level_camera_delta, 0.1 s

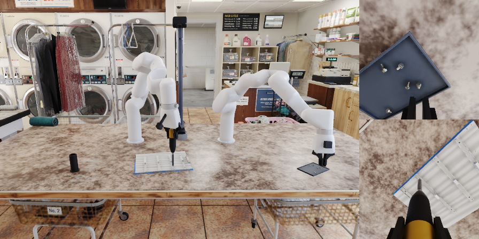R -40 420 1208, 8 99 9, -82 1 58, 36. L 773 575 1201, -2 98 -21, 99 0 -11, 8. Camera 627, 0 27 96, 100 0 0

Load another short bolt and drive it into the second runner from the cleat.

R500504499500500500465 L500500500500500500501
